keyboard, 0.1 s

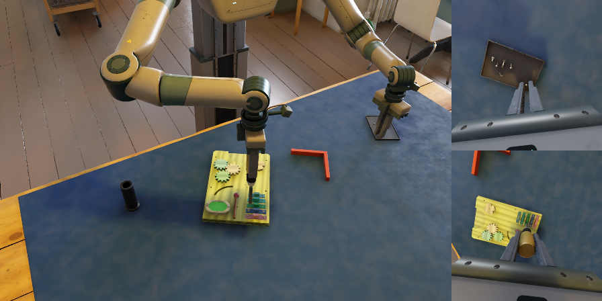R 73 782 736, 1 100 -1, 4 -1 -100, 34. L 600 955 1088, 0 100 0, 48 0 -88, 12. Base. Camera 1736, 0 69 72, 100 0 0

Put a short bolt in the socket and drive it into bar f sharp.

R> x34 L> f2 s1
